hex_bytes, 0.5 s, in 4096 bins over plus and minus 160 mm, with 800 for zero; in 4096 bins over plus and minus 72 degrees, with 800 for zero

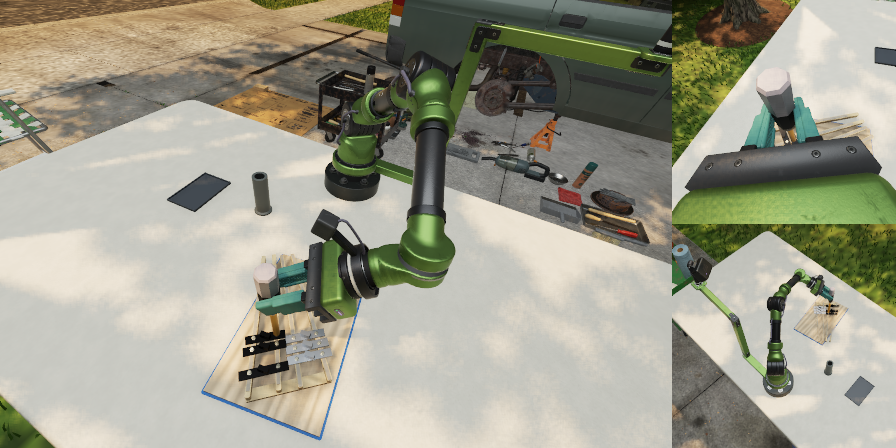R -63 375 238, -86 50 4, -1 -9 100, 29. Camera 562, 6 69 72, 100 -8 0

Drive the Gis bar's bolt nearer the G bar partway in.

7957FA834800800800FEC
